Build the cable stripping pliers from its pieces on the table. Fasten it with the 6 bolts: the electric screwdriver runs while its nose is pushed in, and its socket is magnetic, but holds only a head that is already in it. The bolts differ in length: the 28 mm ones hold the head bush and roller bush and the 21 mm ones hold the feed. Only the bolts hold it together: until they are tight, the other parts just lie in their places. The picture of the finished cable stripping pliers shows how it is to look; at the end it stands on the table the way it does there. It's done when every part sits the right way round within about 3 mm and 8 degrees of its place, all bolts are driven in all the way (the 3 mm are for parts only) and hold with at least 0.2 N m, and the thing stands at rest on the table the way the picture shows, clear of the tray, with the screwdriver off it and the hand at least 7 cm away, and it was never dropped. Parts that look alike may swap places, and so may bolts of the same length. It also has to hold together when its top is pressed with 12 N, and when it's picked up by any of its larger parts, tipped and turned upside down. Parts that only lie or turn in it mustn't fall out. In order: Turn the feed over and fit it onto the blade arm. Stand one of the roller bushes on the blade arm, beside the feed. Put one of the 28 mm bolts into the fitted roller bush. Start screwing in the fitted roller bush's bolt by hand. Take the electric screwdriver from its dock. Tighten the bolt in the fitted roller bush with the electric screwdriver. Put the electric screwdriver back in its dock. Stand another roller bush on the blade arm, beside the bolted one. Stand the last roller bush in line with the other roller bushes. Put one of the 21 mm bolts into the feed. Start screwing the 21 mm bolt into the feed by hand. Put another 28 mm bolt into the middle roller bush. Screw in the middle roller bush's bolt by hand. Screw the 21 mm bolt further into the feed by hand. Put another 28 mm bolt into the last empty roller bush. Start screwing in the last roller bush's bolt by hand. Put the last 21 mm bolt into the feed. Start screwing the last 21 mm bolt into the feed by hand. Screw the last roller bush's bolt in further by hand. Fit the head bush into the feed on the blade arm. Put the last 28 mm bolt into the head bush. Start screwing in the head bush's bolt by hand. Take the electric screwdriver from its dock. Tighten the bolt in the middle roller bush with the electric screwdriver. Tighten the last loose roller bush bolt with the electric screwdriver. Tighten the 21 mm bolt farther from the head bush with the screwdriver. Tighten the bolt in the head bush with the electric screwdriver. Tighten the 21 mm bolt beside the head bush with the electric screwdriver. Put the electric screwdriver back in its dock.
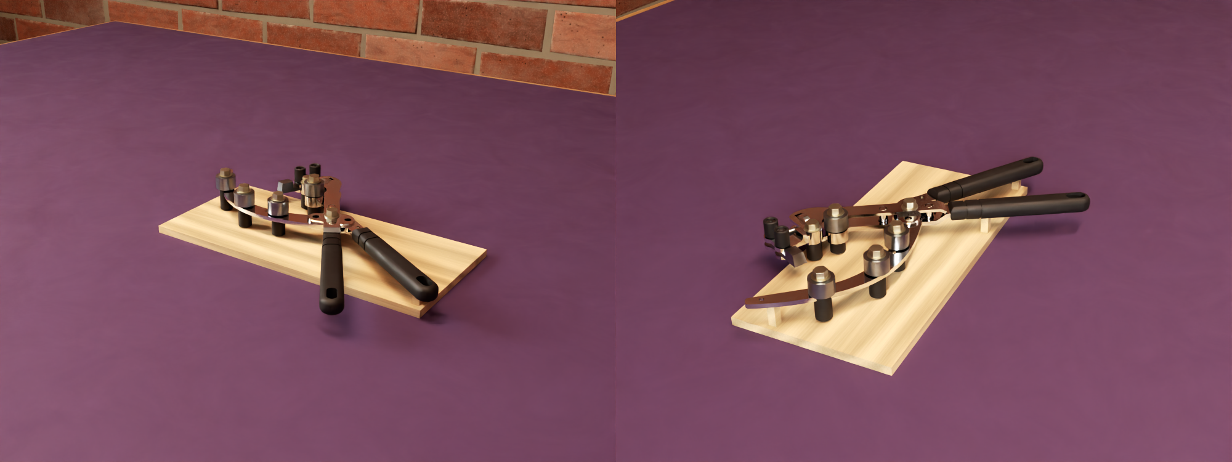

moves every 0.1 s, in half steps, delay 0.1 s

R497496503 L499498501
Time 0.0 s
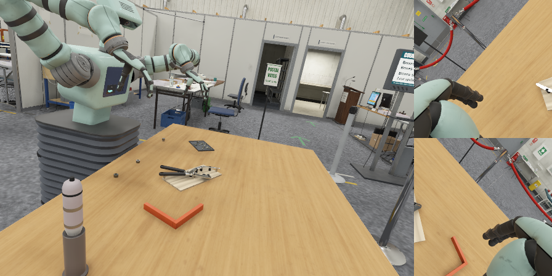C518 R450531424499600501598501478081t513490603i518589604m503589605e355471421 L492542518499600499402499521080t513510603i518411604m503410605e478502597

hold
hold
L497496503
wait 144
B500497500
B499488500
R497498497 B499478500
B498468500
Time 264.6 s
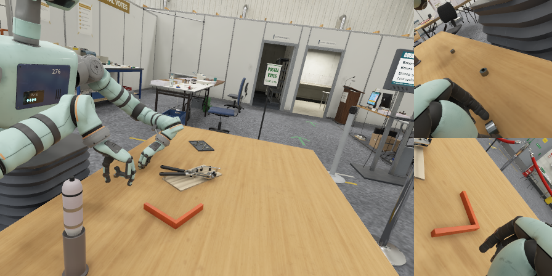C518 R453585388498600501600502495029t513511605i512568606m505536562e397561325 L449612470477597509538500593014t513479605i512442605m506463562e419575540

L492498503485502467500
L492498503487502467500
L493498502487500467500
L492498500486500465500
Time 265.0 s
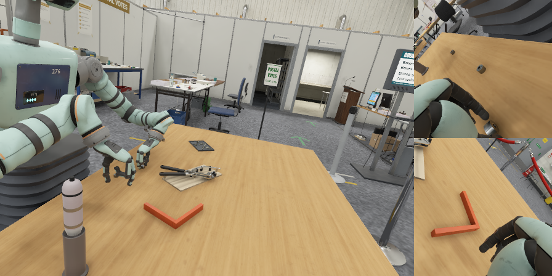C518 R453585388498600501600502495029t513511605i512568606m505536562e397561325 L448612471503600499538500592014t513479605i512442605m506463562e406580543

L492500503486500465500e429534494
L492500503487500467500
L492500503487500467500
L492502503486500465500
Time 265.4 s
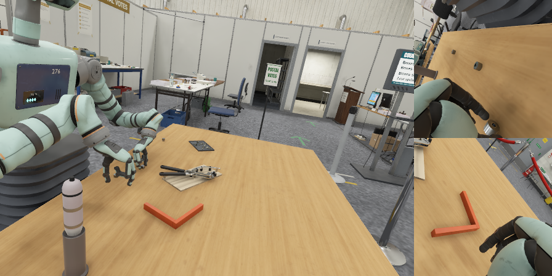C518 R453585388498600501600502495029t513511605i512568606m505536562e397561325 L448612471529595488538500592014t513479605i512442605m506463562e390587542

L493502502486500465500
L493500502487500467500e421524468
L492500500487500467500
L492502500487500467500
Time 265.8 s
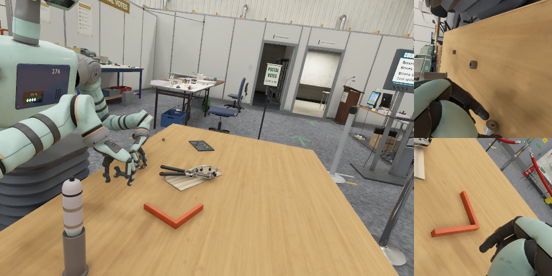C518 R453585388498600501600502495029t513511605i512568606m505536562e397561325 L448613471552583479538500592014t513479605i512442605m506463562e372592535

L494502503489500474500
L497500503494498486500
L499500499497498494500
L499500499500500497500
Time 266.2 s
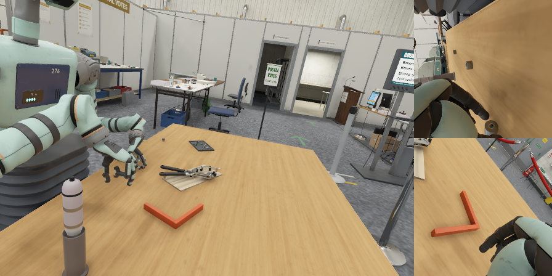C518 R453585388498600501600502495029t513511605i512568606m505536562e397561325 L447613471565572474537500593014t513479605i512442605m506463562e364593531

hold
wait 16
Lt500499500i500501500
Lt500495500i501505500
hold
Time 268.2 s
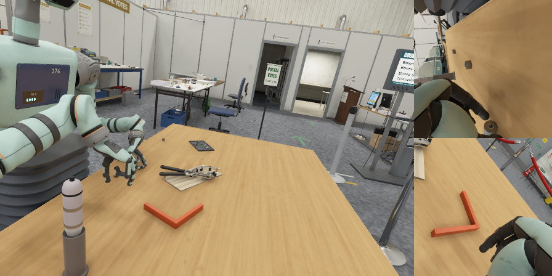C518 R453585388498600501600502495029t513511605i512568606m505536562e397561325 L447613471565571474537499593013t513478605i512442605m506463562e364593531

Lt500495500i500505500
Lt500495500i500505500
Lt500495500i500505500
Lt500497499i500503499
